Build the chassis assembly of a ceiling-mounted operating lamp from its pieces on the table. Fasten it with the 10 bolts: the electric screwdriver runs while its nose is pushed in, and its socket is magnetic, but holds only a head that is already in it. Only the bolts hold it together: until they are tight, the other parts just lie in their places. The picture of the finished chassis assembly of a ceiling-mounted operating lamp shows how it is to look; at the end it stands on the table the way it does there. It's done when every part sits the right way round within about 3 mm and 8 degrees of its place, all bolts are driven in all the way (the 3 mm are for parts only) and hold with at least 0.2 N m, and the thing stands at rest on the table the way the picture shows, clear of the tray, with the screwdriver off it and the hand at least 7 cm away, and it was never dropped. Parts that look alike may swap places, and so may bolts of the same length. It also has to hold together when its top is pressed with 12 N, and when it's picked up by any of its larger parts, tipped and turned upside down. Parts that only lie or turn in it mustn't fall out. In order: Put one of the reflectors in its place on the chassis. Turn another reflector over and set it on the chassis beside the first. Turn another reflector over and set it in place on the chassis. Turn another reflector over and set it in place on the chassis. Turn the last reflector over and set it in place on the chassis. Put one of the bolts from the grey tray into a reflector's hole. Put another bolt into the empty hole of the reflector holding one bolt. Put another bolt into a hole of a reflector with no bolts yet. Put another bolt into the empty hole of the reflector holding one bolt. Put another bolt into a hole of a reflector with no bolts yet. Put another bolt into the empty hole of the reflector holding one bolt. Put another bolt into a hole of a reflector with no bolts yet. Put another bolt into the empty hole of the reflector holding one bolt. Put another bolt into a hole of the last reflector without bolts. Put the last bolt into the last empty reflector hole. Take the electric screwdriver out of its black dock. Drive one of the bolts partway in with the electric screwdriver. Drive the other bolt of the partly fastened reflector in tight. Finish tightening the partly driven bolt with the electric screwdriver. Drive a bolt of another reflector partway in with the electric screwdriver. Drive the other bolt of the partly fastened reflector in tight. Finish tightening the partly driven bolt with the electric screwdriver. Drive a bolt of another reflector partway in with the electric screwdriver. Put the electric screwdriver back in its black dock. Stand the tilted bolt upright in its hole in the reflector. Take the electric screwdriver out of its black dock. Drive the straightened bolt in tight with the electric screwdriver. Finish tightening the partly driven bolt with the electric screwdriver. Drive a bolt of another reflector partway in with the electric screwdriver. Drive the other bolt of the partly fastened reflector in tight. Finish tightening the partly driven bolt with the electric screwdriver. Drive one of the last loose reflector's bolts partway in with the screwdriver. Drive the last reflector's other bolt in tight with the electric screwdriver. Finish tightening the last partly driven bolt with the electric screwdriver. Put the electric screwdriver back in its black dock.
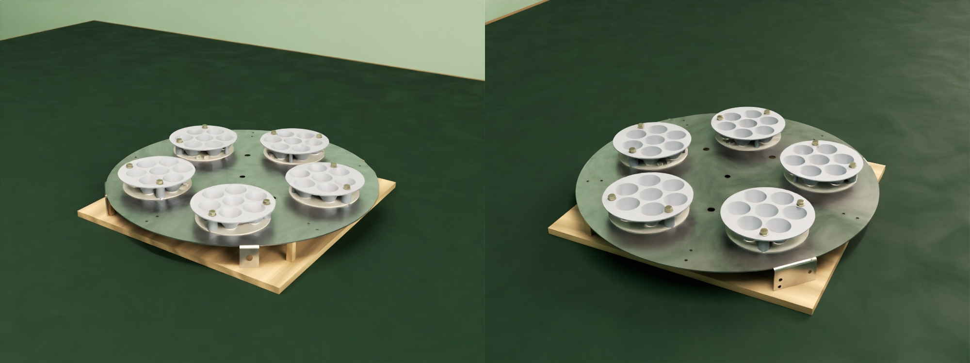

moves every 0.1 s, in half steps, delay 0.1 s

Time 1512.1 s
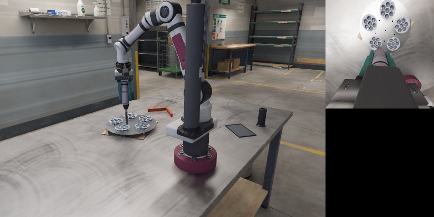C519 R457581517498599512598499518033

R501506494
R500506498
R500506500
R500506500
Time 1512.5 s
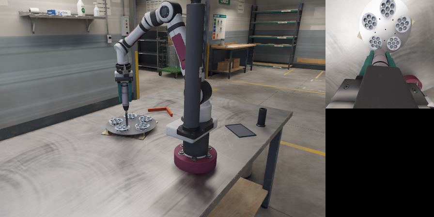C519 R458582516498599512598499518033

hold
hold
hold
hold
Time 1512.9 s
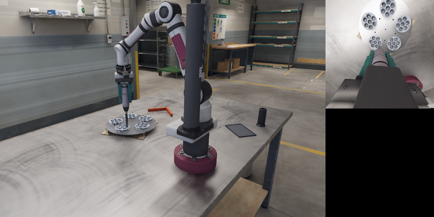C519 R458583516498599512598499518033

hold
hold
hold
hold
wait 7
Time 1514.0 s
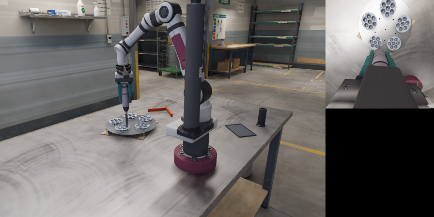C519 R458583516498599512598499518033

hold
hold
hold
hold
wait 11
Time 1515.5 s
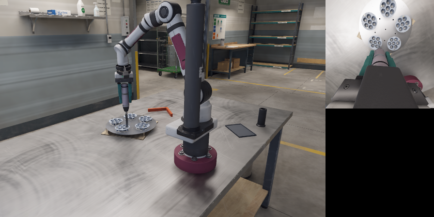C519 R458583516498599512598499518033

hold
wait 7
R502502500
hold
hold
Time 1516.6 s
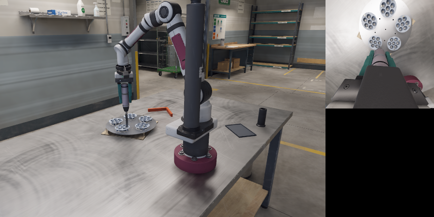C519 R458583516498599512598500518033

R500502500
hold
hold
hold
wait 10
